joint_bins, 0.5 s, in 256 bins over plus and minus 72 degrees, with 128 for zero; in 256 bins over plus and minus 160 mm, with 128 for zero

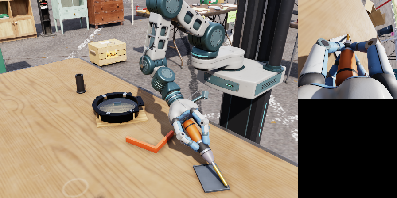R joints 4 2 50 128 -57 -3 -7, 541 236 842, 15 83 -54, 98 -7 16, 27, tips 0 -23 156, 25 0 156, 0 23 157, -22 0 157. Torso joints 582. Base. Camera 1129 654 1354, -59 -67 -45, -75 66 0

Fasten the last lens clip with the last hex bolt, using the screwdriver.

130 127 127 129 128 129 124 20 128 128 128 128 128 129 128 128 128 127 128 129 128 128 128 128
